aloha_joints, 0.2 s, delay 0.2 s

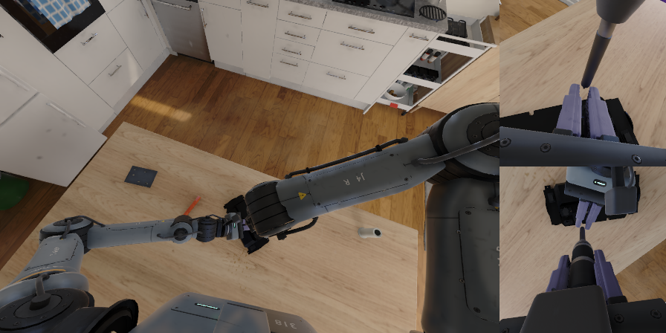R joints 102 8 -108 130 -70 -1 77, 263 -17 271, 0 0 -100, 73 69 0, 30. L joints 18 51 -82 121 -4 -17 -151, 258 0 118, 25 -79 -56, -95 -32 1, 11. Torso joints 669. Base. Head 10 68. Camera 216 10 857, 37 7 -93, 18 -98 0
[0.315, 0.891, -1.424, 2.106, -0.072, -0.300, -2.635, 0.12, 1.785, 0.134, -1.877, 2.275, -1.220, -0.015, 1.349, 0.32, 0.669, 0.000, 0.000, 0.000, 0.176, 1.185]

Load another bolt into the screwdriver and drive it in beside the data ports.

[0.288, 0.994, -1.407, 2.145, -0.068, -0.253, -2.541, 0.12, 1.782, 0.134, -1.880, 2.274, -1.219, -0.019, 1.347, 0.01, 0.669, 0.000, 0.000, 0.000, 0.179, 1.186]
